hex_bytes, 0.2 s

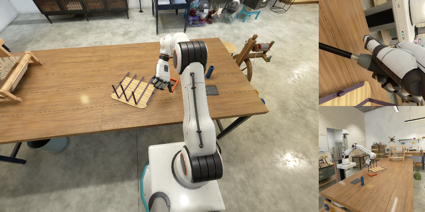R -30 682 588, -56 82 -11, 34 11 -94, 0, tips 92 136 112, 31 64 110, 7 60 96, -17 61 86, -41 64 74. Base. Camera 789, 0 85 53, 100 0 0

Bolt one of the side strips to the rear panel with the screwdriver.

70B6D781E92672B938FFF800800800800800800800800800800800800800800800800800800
